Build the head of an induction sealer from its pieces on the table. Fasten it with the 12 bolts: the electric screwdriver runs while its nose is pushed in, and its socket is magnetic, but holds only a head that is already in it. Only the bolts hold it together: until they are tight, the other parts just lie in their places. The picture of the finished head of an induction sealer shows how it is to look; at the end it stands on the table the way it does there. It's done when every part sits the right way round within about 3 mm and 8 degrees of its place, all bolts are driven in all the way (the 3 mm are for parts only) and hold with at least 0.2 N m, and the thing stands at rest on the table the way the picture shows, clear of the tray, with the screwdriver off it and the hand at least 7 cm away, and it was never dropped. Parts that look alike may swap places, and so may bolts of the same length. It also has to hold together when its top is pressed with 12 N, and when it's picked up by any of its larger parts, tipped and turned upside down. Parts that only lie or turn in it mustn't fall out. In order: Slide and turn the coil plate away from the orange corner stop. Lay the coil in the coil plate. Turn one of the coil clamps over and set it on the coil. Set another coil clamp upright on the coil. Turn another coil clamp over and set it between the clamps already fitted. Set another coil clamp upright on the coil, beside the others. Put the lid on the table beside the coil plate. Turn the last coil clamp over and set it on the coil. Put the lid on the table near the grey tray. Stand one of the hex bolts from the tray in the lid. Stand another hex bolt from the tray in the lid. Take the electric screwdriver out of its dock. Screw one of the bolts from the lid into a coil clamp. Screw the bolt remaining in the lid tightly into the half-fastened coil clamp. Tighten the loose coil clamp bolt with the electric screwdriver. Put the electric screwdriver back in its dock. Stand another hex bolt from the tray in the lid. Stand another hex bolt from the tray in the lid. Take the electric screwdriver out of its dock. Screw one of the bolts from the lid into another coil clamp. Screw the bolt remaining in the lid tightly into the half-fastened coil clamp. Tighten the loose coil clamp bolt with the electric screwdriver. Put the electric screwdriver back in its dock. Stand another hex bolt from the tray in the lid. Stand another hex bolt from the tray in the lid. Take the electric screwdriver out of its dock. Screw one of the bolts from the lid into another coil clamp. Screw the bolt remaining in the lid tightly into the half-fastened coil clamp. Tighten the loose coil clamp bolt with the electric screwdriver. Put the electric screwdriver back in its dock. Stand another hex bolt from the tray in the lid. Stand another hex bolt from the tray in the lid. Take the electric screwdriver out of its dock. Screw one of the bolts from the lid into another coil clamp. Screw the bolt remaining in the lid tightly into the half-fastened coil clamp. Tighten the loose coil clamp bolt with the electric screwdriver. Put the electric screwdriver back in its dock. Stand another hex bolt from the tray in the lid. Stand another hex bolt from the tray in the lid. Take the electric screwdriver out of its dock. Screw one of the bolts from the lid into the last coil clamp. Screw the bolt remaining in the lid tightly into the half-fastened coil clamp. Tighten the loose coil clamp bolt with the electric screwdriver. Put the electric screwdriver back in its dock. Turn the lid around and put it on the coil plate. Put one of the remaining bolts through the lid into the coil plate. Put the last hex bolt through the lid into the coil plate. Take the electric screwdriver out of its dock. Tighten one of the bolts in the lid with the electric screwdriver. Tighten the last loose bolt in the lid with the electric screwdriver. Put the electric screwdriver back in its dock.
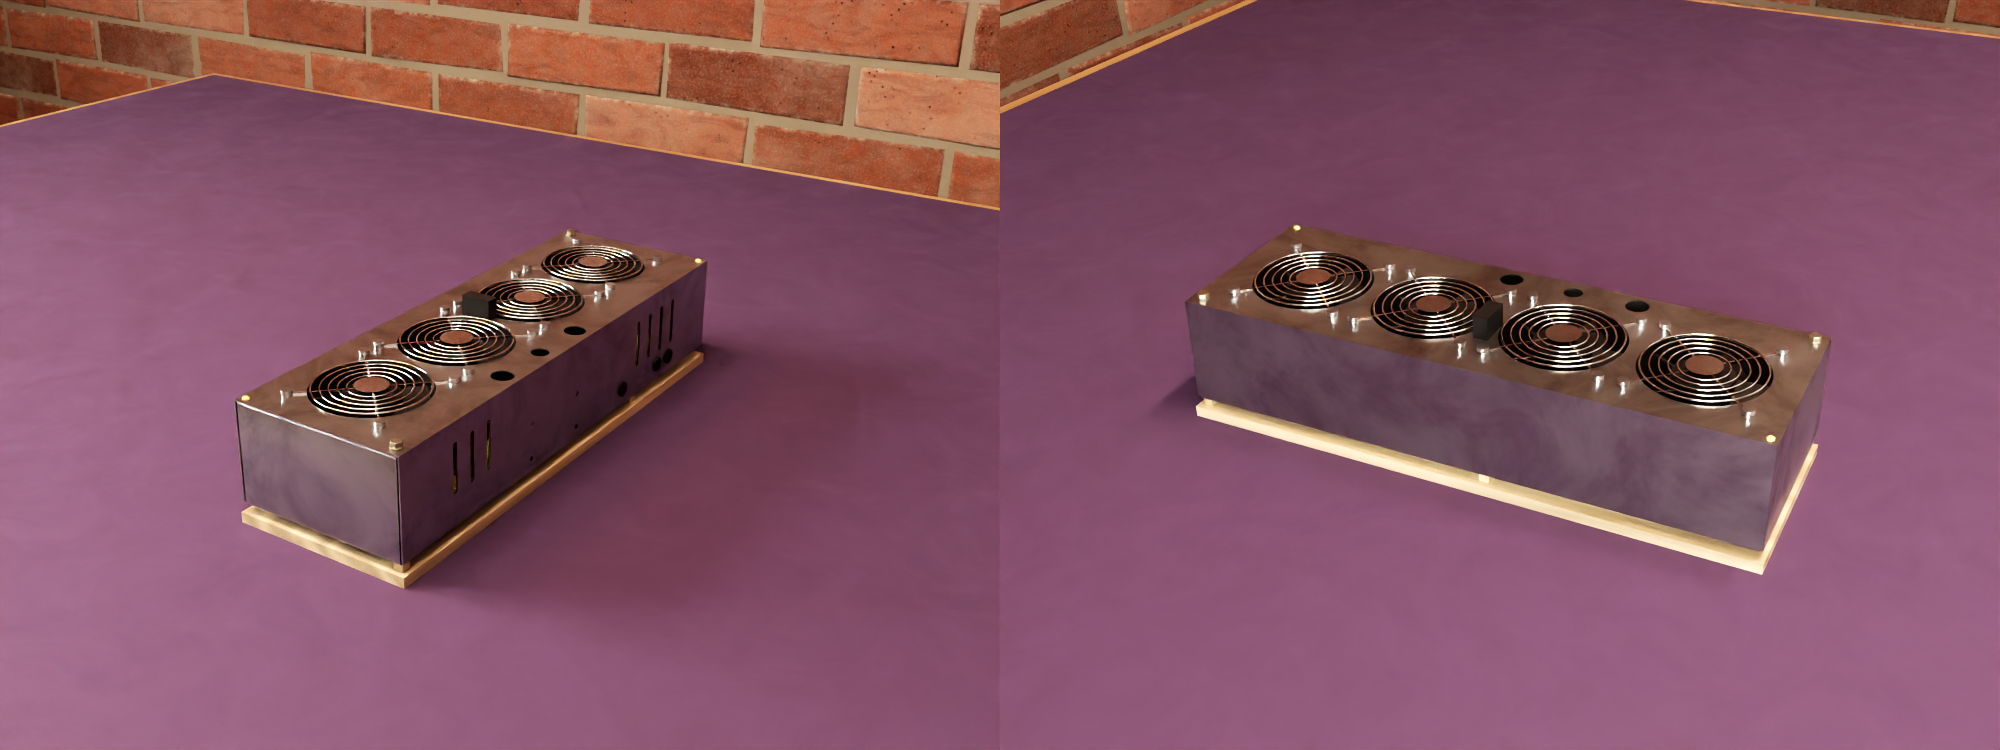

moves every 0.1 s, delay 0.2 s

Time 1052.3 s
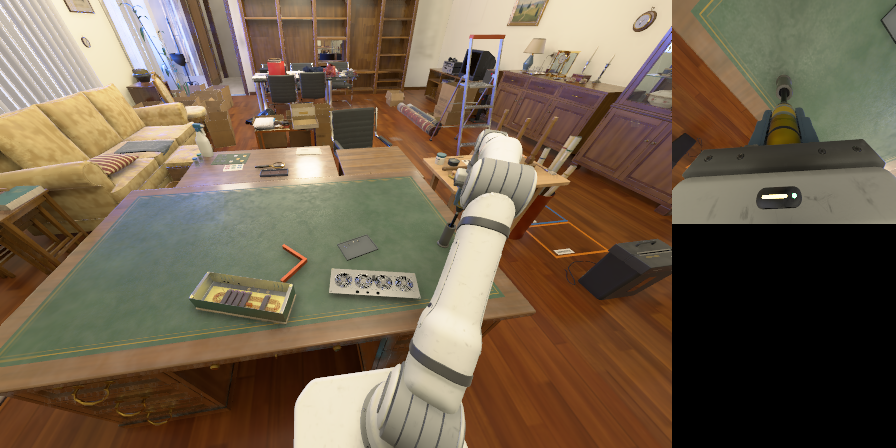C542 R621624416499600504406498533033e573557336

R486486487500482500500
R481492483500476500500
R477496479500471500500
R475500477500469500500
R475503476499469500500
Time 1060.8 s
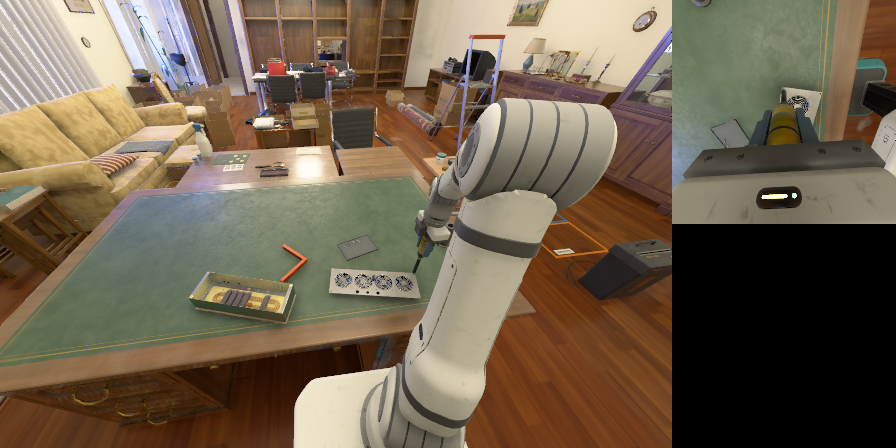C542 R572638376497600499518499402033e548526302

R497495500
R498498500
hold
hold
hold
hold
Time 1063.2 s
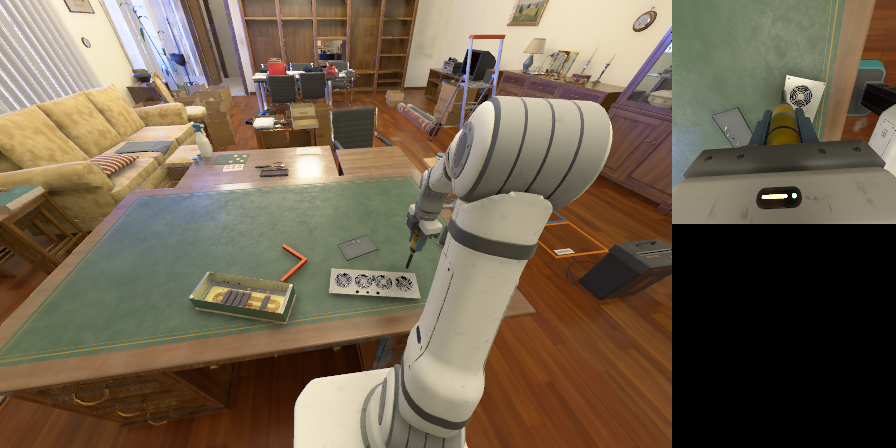C542 R564636380497600499525499403033e545526302

R451496519500487501500
R450495517500487500500
R450495513500487500500
R449496510500487501500
R449496508500488501500
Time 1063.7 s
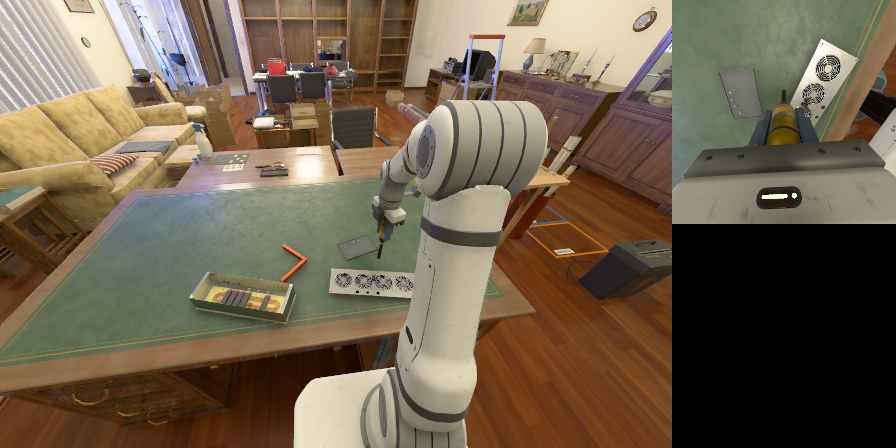C542 R538634389498600497546499411033e537527307

R448495507500488500500
R448495505501488500500
R449495503501488501500
R449495500500488501500
R447495497500488501500
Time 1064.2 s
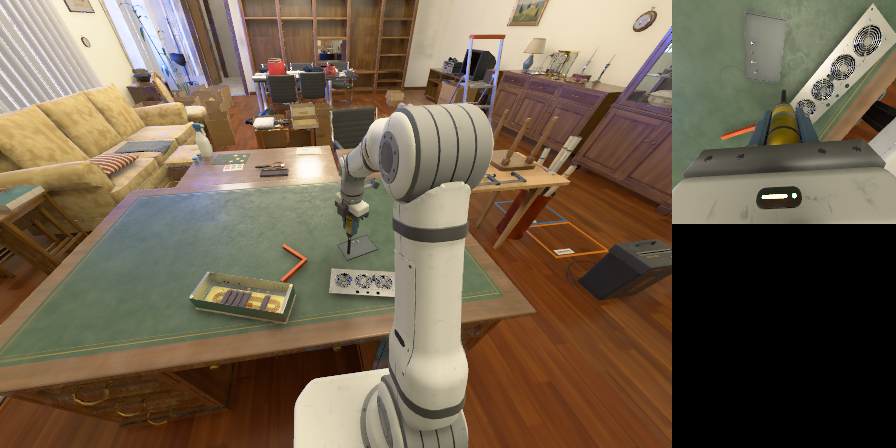C542 R509632392499600497565499424033e528529310

R447495494500488500500
R448495492500488500500
R449496490500489501500
R450496487500489501500
R451496484500489500500
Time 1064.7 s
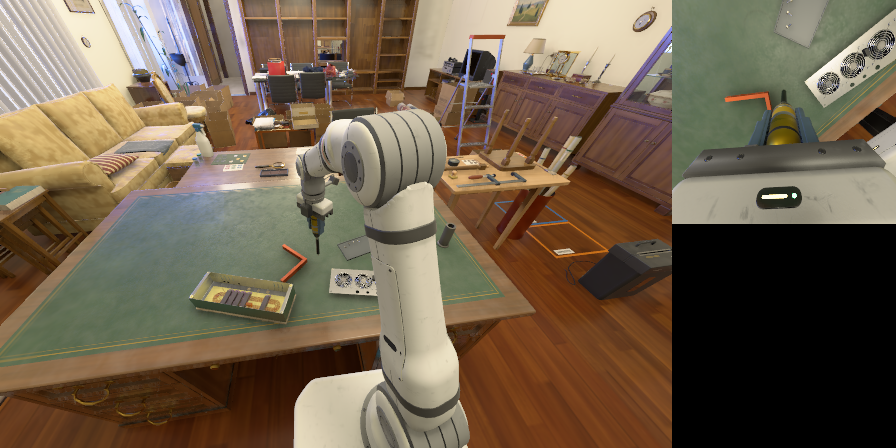C542 R477630388499600497582499442033e515532311

R451496483500488500500
R452497481500489500500
R453496479500489501500
R454496476500489501500
R455497474500489500500
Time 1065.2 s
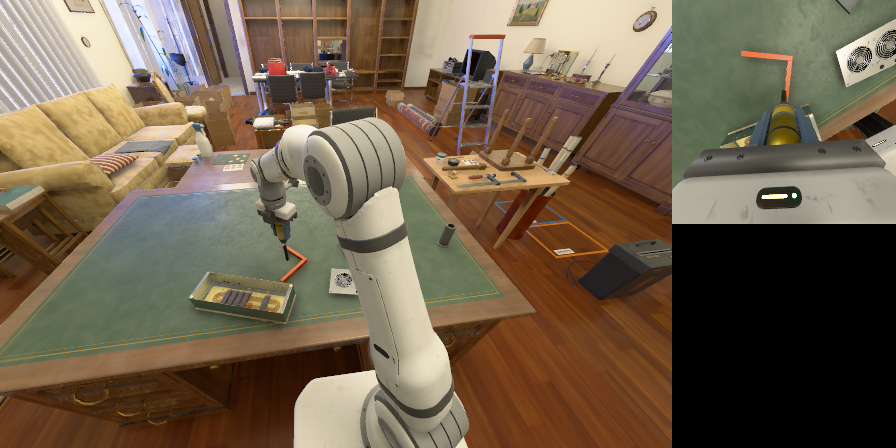C542 R453629379500600497591499459033e506533309

R455498472500489500500
R457497471500489500500
R462496472500491501500
R468496474499492501500
R477497480499494500500
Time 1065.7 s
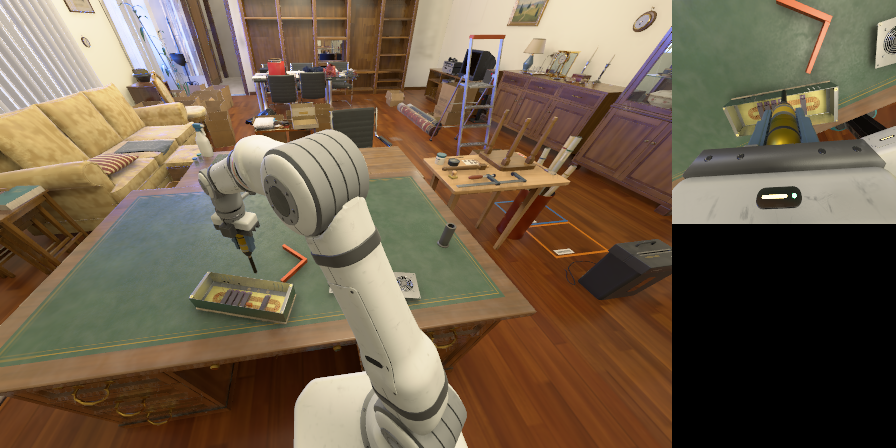C542 R427627362501600497598499480033e494536304

R485498487500496500500
R493499494
R498498498
hold
hold
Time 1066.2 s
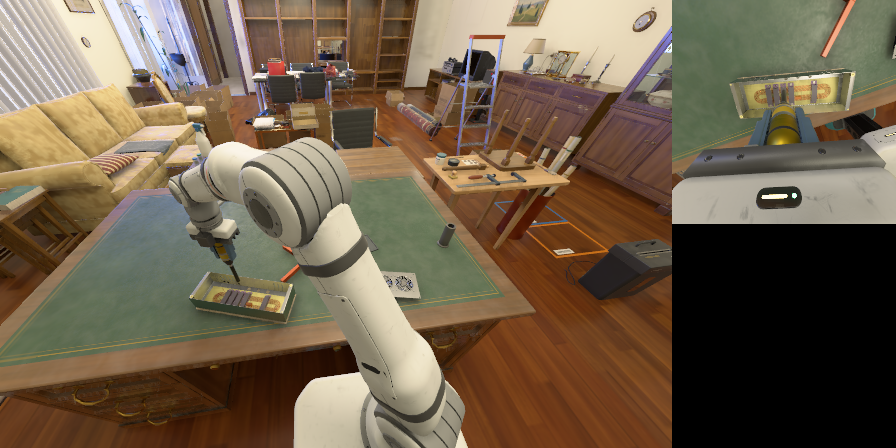C542 R419627356501600497599499487033e491537302

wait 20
R500501500
R499505500
R499512500
R499520501
R500524501
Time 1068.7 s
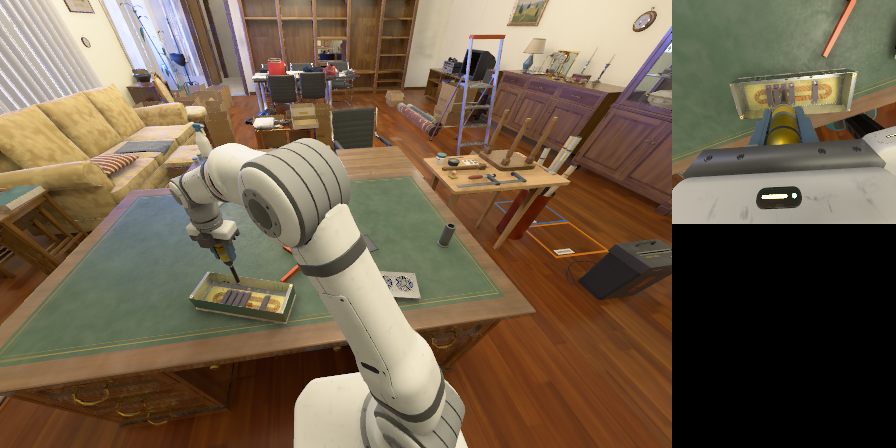C542 R419628356501600497599499486033e491537302

R501523500
R500516499
R500509499
R500504500
hold
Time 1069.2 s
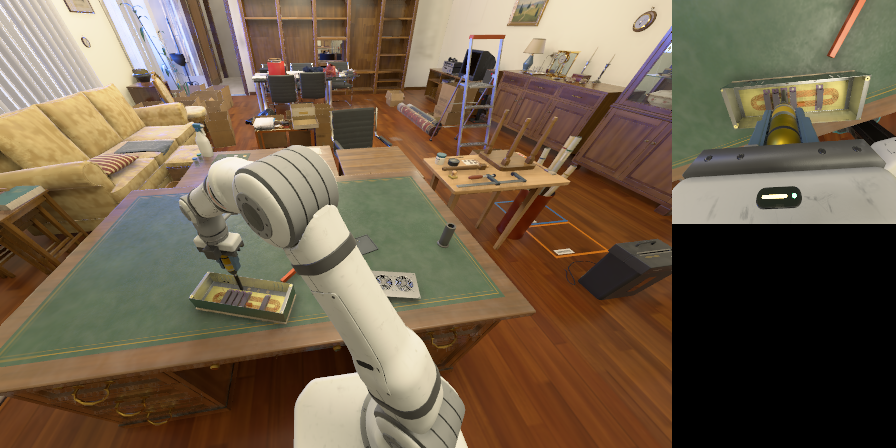C542 R419640356501600497599499486033e487540305

hold
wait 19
R500500499
hold
R499501499
hold
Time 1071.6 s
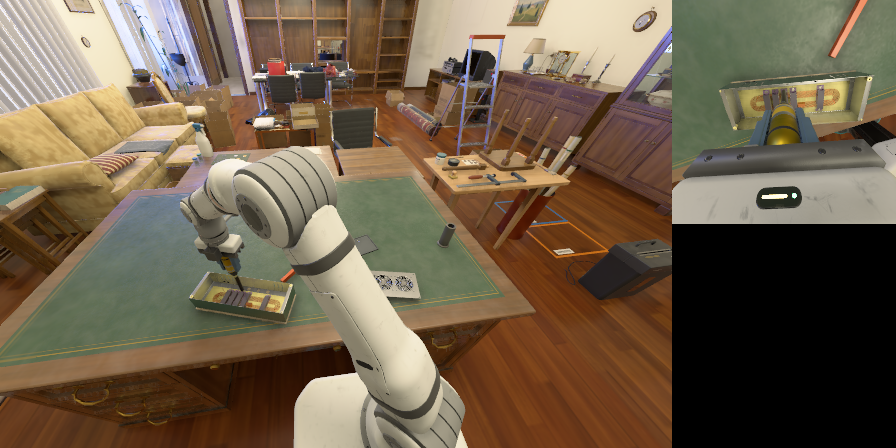C542 R419640356501600497599499486033e487540305

R500501500
R500501500
hold
R500500499
R500501499
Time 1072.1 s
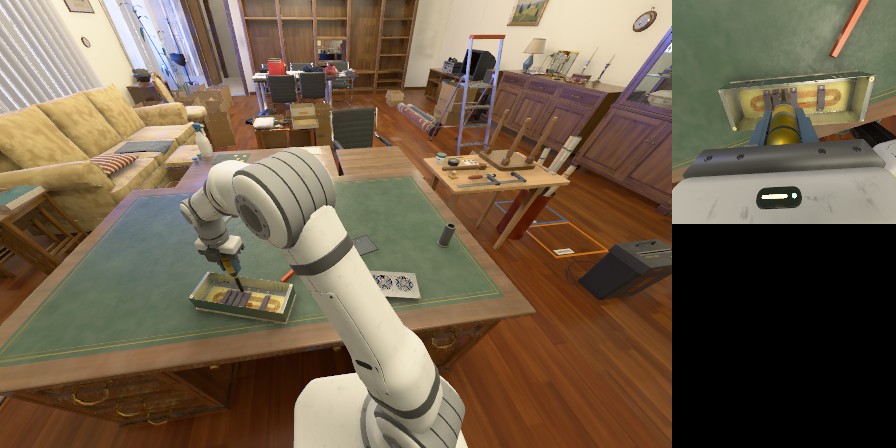C542 R419642356501600497599499486033e486541305

hold
R500499500
hold
hold
hold
hold
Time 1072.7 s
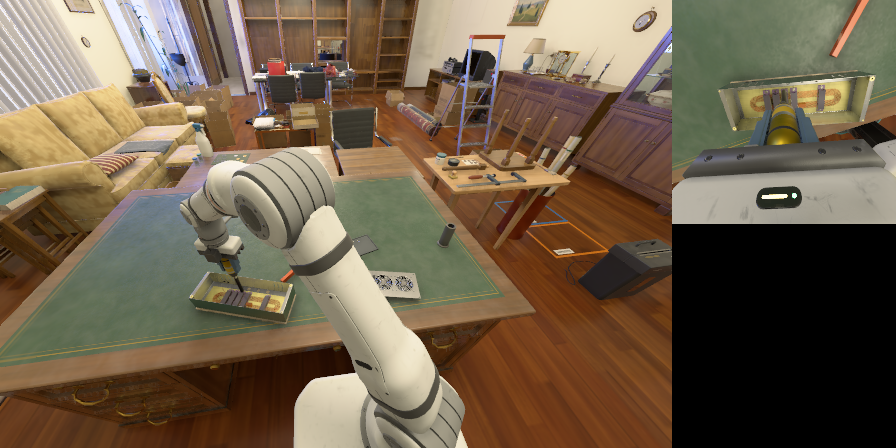C542 R419642356501600497599499486033e486541305

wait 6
R500497500
R500495500
hold
hold
R500501500
R500503499
R500503499
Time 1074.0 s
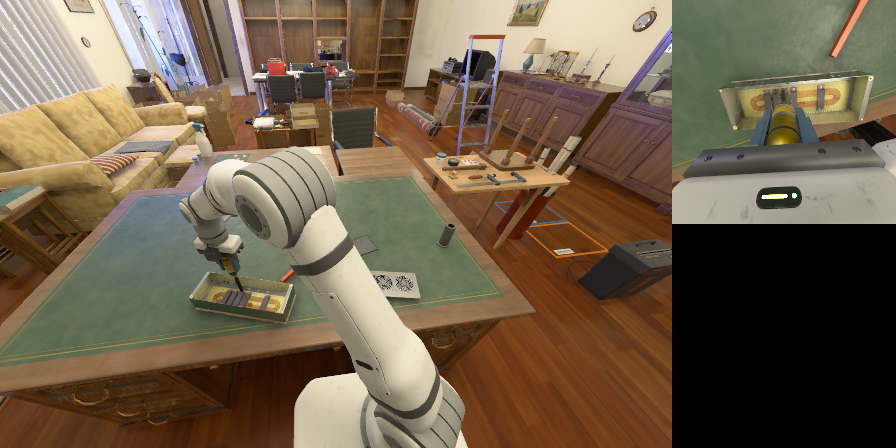C542 R419641356501600497599499486033e487540305

R500501500
R500499500
hold
hold
hold
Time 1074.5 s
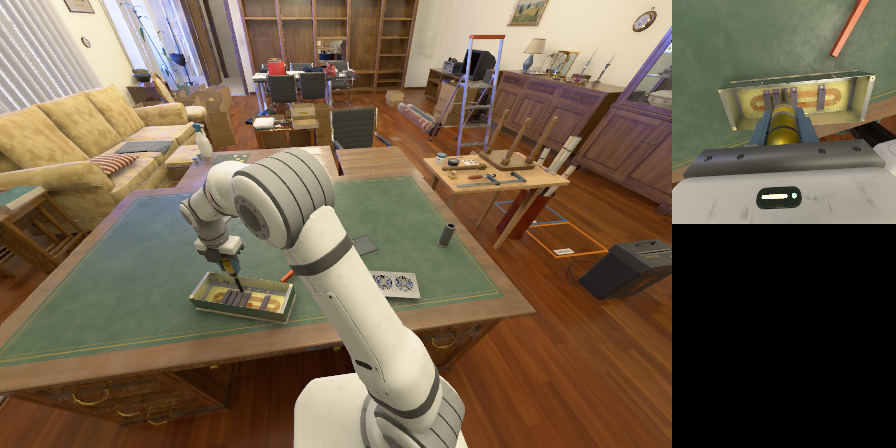C542 R418642356501600497599499486033e486541305

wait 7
R500498500
R500496500
R501495500
R501496500
R500499500
R500501500
